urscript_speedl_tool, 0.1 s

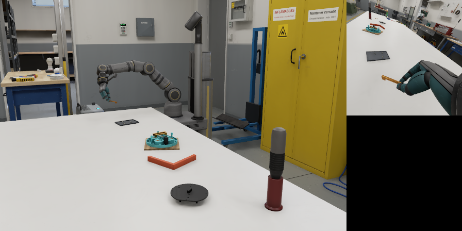R -396 353 1883, 42 90 -12, -30 2 -95, 0, tips 13 33 104, 14 47 105, 5 37 54. Base. Camera 448, 0 23 97, 100 1 0

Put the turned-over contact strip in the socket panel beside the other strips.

speedl(in_tool([0.000, 0.000, 0.000, 0.00, 0.00, 0.00]), a=5)
rq_move(255)
set_thumb([0.000, 0.000, 0.000])
set_index([0.000, 0.000, 0.000])
set_middle([0.000, 0.000, 0.000])
set_base([-0.011, 0.095, 0.00])
